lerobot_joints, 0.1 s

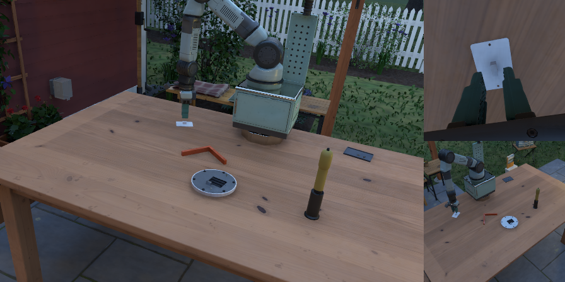R joints 81 48 4 130 -60 4 -137, 77 -363 51, 0 0 -100, -87 -50 0, 24. Camera 1514 309 696, -84 -31 -44, -38 92 8
{"j1.pos": 80.8, "j2.pos": 48.1, "j3.pos": 4.4, "j4.pos": 130.4, "j5.pos": -60.3, "j6.pos": 3.8, "j7.pos": -137.4, "grip.pos": 26}

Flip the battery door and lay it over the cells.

{"j1.pos": 74.9, "j2.pos": 52.5, "j3.pos": -2.2, "j4.pos": 128.7, "j5.pos": -60.5, "j6.pos": -1.9, "j7.pos": -135.4, "grip.pos": 26}
